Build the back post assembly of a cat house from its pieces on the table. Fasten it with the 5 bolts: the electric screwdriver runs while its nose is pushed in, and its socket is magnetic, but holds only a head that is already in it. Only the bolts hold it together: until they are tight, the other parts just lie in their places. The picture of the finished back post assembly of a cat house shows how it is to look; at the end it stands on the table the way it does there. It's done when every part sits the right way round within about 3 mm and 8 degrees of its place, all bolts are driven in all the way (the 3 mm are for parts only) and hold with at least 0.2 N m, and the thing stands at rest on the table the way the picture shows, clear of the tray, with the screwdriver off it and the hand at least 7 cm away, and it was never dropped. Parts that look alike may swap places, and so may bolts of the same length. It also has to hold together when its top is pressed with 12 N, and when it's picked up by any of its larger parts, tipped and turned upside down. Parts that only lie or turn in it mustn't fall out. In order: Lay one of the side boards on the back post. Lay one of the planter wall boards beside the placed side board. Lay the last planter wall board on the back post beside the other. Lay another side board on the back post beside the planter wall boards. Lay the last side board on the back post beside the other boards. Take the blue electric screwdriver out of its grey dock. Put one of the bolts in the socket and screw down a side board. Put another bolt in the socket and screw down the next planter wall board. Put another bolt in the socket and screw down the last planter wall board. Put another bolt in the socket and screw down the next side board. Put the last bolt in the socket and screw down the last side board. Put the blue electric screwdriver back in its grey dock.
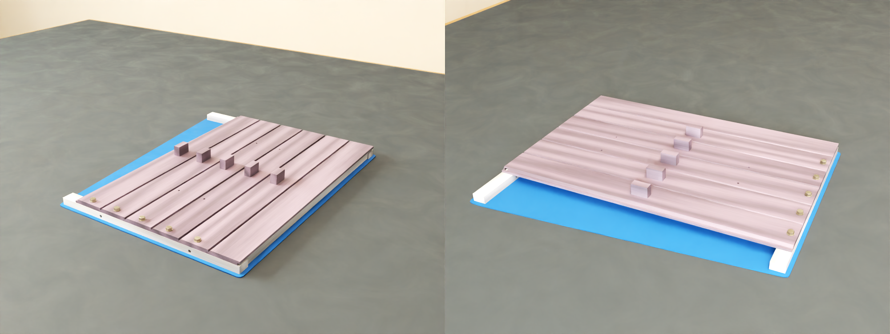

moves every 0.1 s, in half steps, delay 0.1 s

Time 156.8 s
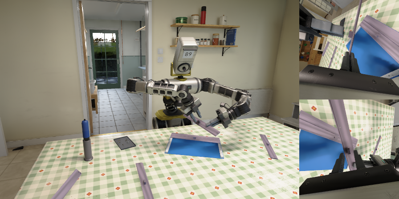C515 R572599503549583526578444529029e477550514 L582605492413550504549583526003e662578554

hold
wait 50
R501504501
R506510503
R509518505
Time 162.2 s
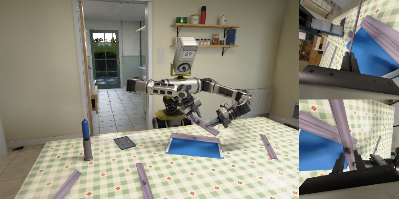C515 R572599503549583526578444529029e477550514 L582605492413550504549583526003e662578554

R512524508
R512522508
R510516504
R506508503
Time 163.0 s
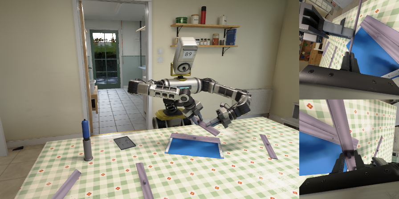C515 R575604505549583527578444529029e479552512 L582605492413550504549583526003e662578554

R499500499500500500500
R499500499
hold
hold
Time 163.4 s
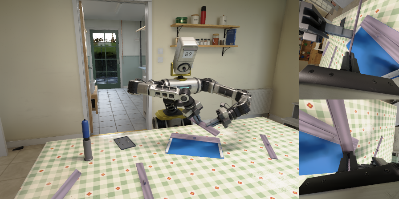C515 R575604505549583526578445530006e479552512 L582605492413550504549583526003e662578554

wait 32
L499500501500502500518
hold
L500500500
hold
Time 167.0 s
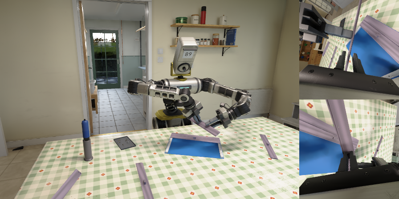C515 R574604505549583526578445530006e479552512 L581605492413550504549583526021e662578554

L504498501
L514492500
L533482500501498499500
L557472498
R501502501499498501500 L578468499504492493506
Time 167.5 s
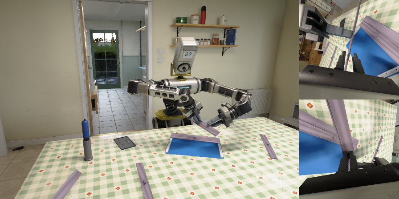C515 R574604505549583526578445530006e479552512 L585604492414550504549583526021e663577555

R499506501496492504500 L595476501509484481500
R497514503490484507500 L603486504513476471505
R493524507485472510500 L608494505516472466500e537448540
R493532510478460515500 L608498505516470463504
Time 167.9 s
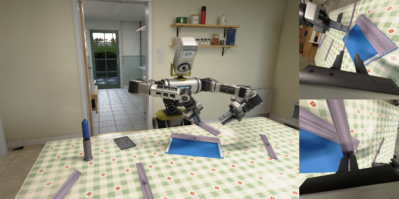C515 R574607505544586526577449539006e482551511 L607598492422563497557572539033e673568563

R492534509475454518500 L609502507516468463500
R492538509474452519500 L609512510517468464504
R492538509472452521500 L609518510517470464500
R493538507471452519500e545482496 L608526508515470464500
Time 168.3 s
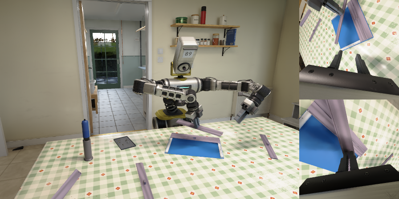C515 R572613507527594522566466567006e488551510 L627599494441580490561553559041e677562569

R492536506471452519500 L605536508515470464500e508482515
R492538506475454518500 L601544510515472467500
R493540504479462516500 L595550510515474467500
R494546500483472512500 L594558511516474468504
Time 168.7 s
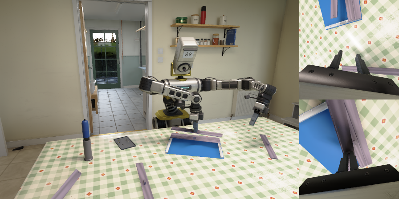C515 R571621508507599508540490591006e497548509 L650606495465593490557530577041e679558573

R499544499490484507500 L592560510515474470500
R500542500497492503500 L588560509512474470497
R500534500 L579558509512478473500
R499526501 L561556508509482479500
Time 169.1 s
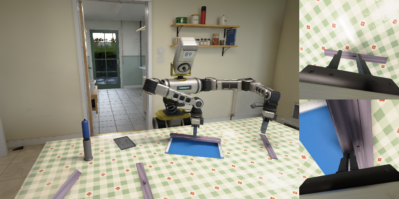C515 R570631509500600501527499596006e502550507 L670619498488599496545509589042e678560572

R500512500 L538554503505490486500e495510490
L520550502501494493500
L508540500
L503530500
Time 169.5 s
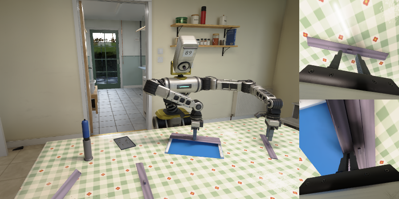C515 R570634509501600501526499596006e503551507 L679630499500600500537500593042e677563570

L500512497
hold
hold
hold
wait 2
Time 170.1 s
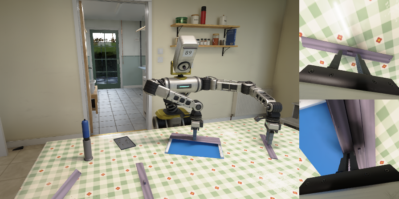C515 R570634509501600501527499596006e503551507 L680634499500600500537500593042e677565570

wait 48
R499502499
R500508497
R500510497499500499500
R501510499
R503508500
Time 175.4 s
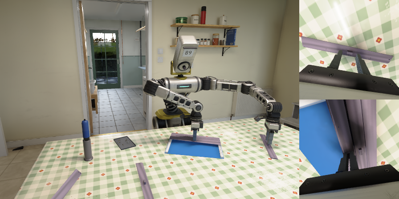C515 R570635508501600500527499596006e503552507 L680634499500600500537500593042e677564570

R504506498
R500504500500500500500
R496504502
R497504503
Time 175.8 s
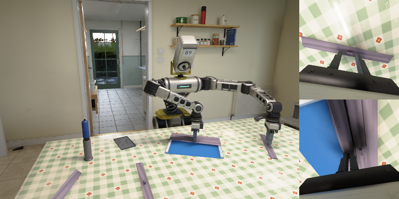C515 R570636508501600500526500596006e504552506 L680634499500600500537500593042e677564570

R502504504
hold
R499504507
hold
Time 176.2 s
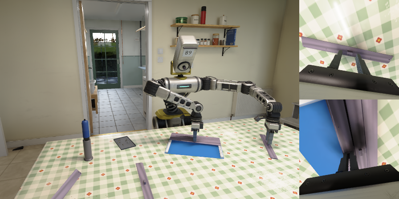C515 R570637509501600500527500596006e504552507 L680634499500600500537500593042e677565570

R503504503
hold
R501502501
R501504501
R500504500
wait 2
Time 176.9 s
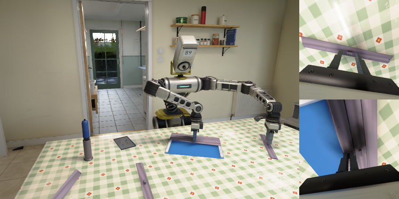C515 R570637509501600500527500596006e504553506 L680634499500600500537500593042e677564570

hold
hold
L500500500
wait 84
L500502500
L500510500
L499518501
L500522500
L500520500
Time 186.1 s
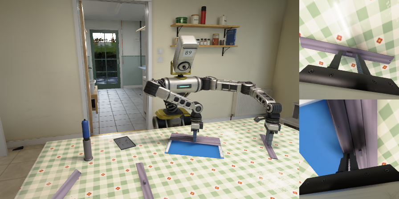C515 R570637509501600500527500596006e504553506 L679637499500600500537500593042e677566569

L500512500
hold
hold
L500500500500500500460
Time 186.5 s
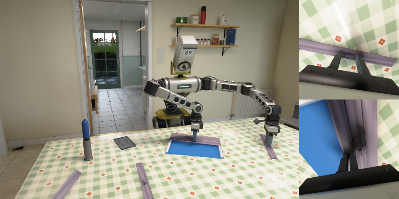C515 R570637509501600500527500596006e504553506 L680639499500600500537500593042e677566569

L500500500500500500460
L500500500500500500466
hold
hold
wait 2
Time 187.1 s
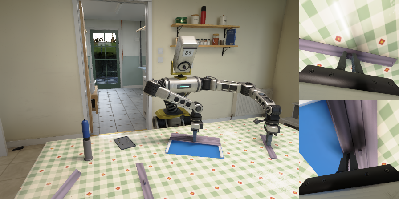C515 R570637509501600500527500596006e504553506 L679639499500600499537500593017e677566569

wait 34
R500504500500500500515
L500488500
R500500500 L500474500
R499490499 L489448500500504500500
R499476499 L472428501501512501500
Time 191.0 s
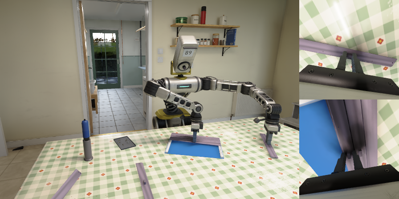C515 R570637509501600500527500596021e504553506 L679636499500600499537500593017e677565570

R493452490497512497500 L443430499501522501500
R484436476494528495500 L418448500500530500500
R473446461491548492505 L402462499500536500500
R465468450488564489503e449476513 L400470502500538500500
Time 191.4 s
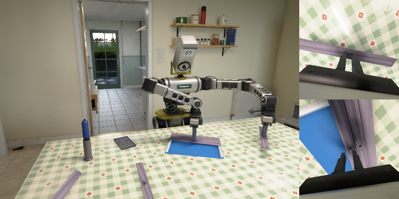C515 R568628506503600498536501593021e499548508 L668623499500600500550500586017e678560570

R457478443488570486500 L400474502501538501500
R456478442488572486500 L400474502501538501500
R454478440488572489500 L395478500500540500500e474482467
R456480442487572488500 L395486500500540500500
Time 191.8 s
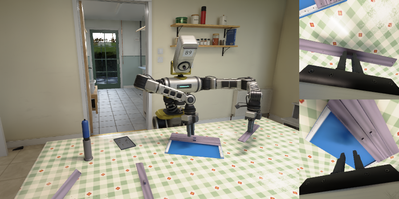C515 R560622495508599486576503564024e488544511 L647616499500600500573500569017e674557566

R454480443487572488500e466486515 L395492500500540500500
R452482446487572488503 L394494499500538500500
R453484445488572486500 L392500500500538500500
R453486445488570483500 L394506502501540501500
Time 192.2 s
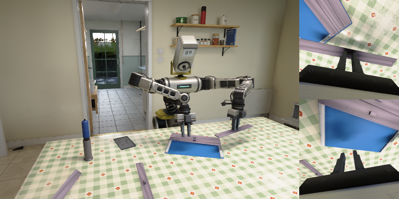C515 R550617483506596473599499516024e480542514 L624614499500600500590500545017e667554557

R453488445490570482500 L394510505501540501500
R450490445491570480500 L394512505499540501500
R450494445491570478500e479504511 L397518502499538501500
R453494445492570476500 L398524500500538500500e431508460
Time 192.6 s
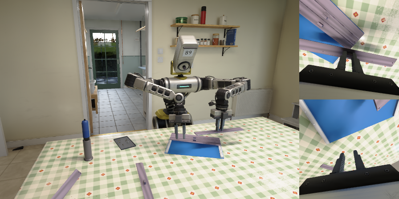C515 R540615471501593464593485465027e474543516 L601616500500600500599500516017e655555548

R455494446492568473505 L398526500500538500500
R453498448495566470500 L398524500500538500500
R453502448498566468497 L408528501500534500500
R456502448498566465500 L424530502499528501500
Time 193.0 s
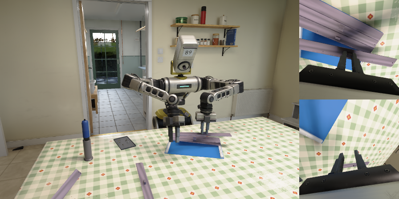C515 R528614458500591459553465423032e469546518 L576622500500600501599500484017e635559538

R456506448496564463500 L452538501499518501500
R455506446496562461500 L477542501499508501500
R455510446496560458500 L493542499500504500500
R457512446496558458500 L500534500
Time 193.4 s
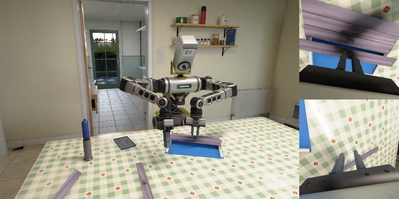C515 R519615446506590456501456410029e464551520 L568630501500600500596500473017e629564536

R459512445494558456500 L500518500
R459512445494558456500 L501506499
R459512447493558455500
R456514448493556455500e493518504
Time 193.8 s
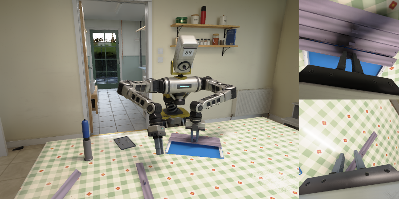C515 R511618436512586450455460420029e463556521 L567633500500600500596500472017e629565536

R456514445493556455500
R457514443493558455500
R457518446493556455500
R459522450493552458500
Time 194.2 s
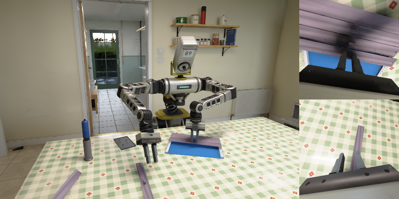C515 R500621423516577438413482455029e463562520 L568634500500600500596500472017e629566536

R469534463495538468500
R482546478497524480500
R493548490
R497538497499504499500
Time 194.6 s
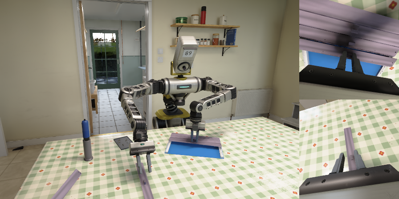C515 R495628416516572432403500478029e465566519 L568634500500600500596500473017e629566536

R500522500
hold
hold
hold
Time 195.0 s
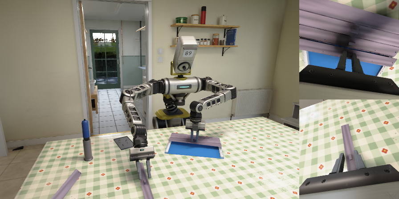C515 R495633416515571431402500479029e466569518 L568634500500600500596500472017e629566536

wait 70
L501504499
L500508497
L500510497
L501508499
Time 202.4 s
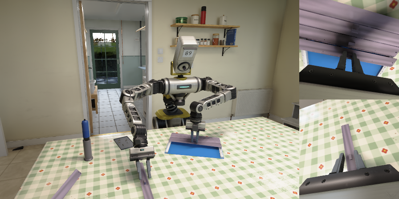C515 R495633416515571432402500479029e466569518 L568635500500600500596500473016e628566536

L503506500
L503506500
L499504501
L494504503
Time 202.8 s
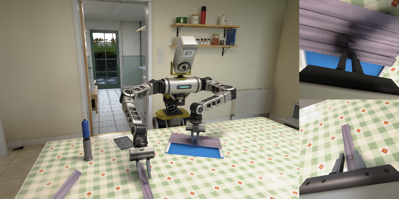C515 R495633416515571431402500479029e466569518 L568636500500600500596500473017e629567536

L497504503
L503504503
L502504504
L497504506
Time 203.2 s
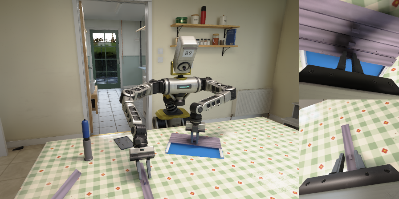C515 R494633416515571431402500479029e466569518 L568636500500600500596500472017e629567536

L499504504
L503502503
L503502500
L500504500
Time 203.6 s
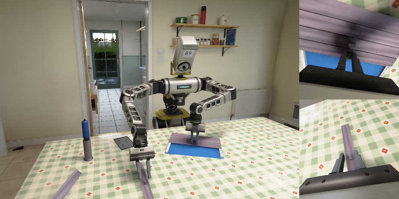C515 R495633416515571432402500479029e466569518 L568636501500600500596500473017e629567536

hold
L500506500
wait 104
R499506499
R500514497
R501520496497498500500
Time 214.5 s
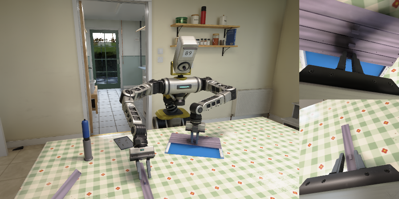C515 R494634416515571431402500479029e467570518 L568636501500600500596500473016e629567536

R501522496
R501516499500500500500
hold
hold
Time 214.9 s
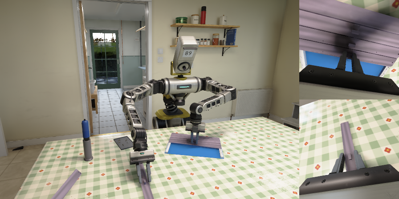C515 R495638415515571431402500479029e468571517 L568636501500600500596500473016e629567536

R499500499500500500470
hold
hold
R500502500
